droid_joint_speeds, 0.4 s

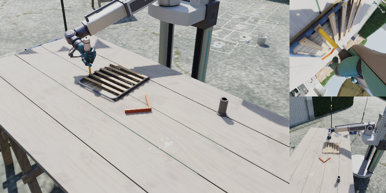R joints 15 71 247 70 -95 149, 762 30 125, 64 76 -13, -75 58 -31, 0, tips 36 64 103, 19 32 73, 5 29 74, -8 26 69, -21 27 69. Torso joints 691. Base. Camera 1573 1208 853, -61 -56 -56, -68 73 1

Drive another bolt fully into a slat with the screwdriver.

[0.00, 0.00, 0.002, 0.00, 0.00, 0.00, 1.00, -0.004, 0.002, -0.003, 0.000, 0.000, 0.000, 0.000, 0.000, 0.000, 0.000, 0.000, 0.000, 0.000, 0.000, 0.000, 0.000, 0.000, 0.000, 0.000]
